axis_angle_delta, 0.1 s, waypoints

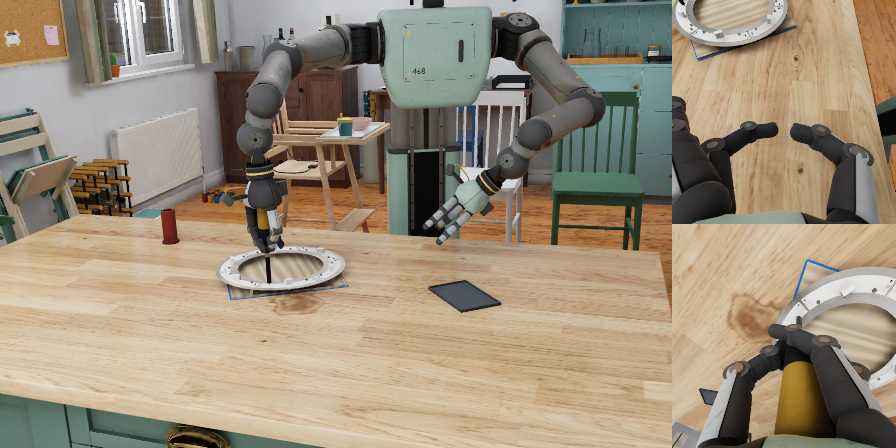R 659 -476 120, 7 8 -99, -87 -49 -10, 21, tips 0 -2 143, 23 -7 142, 0 36 147, -23 -5 144. L 501 -74 94, -25 -69 -68, -93 37 -3, 12, tips 0 16 129, 23 -102 129, 0 -14 130, -23 -102 129. Base. Camera 2224 -414 622, -96 5 -28, 6 100 -4

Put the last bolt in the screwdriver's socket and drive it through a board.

right position: -0.1 -0.1 -0.5; rotation: -0.27 -0.40 0.87 0.1; gripper: 0.6; thumb: 0.0 1.8 -1.1; index: 0.0 -0.1 -0.1; middle: 0.0 -2.9 -0.8; ring: 0.0 0.1 0.0
left position: 0.1 0.0 0.0; gripper: 1.2; thumb: 0.0 0.0 0.0; index: 0.0 0.0 0.0; middle: 0.0 0.0 0.0; ring: 0.0 0.0 0.0
